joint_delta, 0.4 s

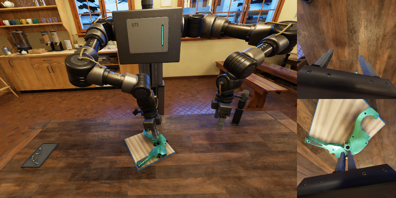R joints 73 2 -108 95 -61 -24 101, 421 29 83, 9 19 -98, -97 24 -4, 8. L joints 79 53 -105 121 -73 -17 51, 390 335 142, 0 -1 -100, 97 -25 0, 80. Torso joints 829. Base. Camera 913 33 572, -87 -5 -49, -3 100 -5

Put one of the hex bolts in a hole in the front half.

R465458502434552475453492 L500500500501500498501500 B500500500
